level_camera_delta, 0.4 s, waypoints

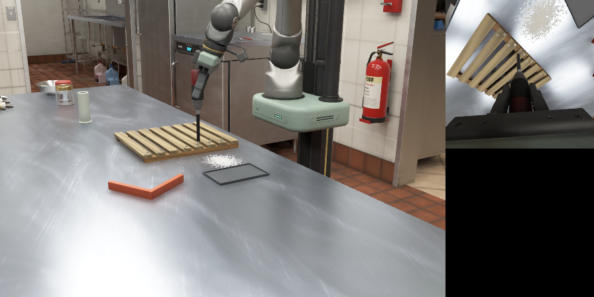R -71 274 1419, -34 94 5, -17 -1 -99, 35. Base. Camera 455, 0 30 95, 100 0 0

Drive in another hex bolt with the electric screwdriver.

R501505500500500500490 B500500500
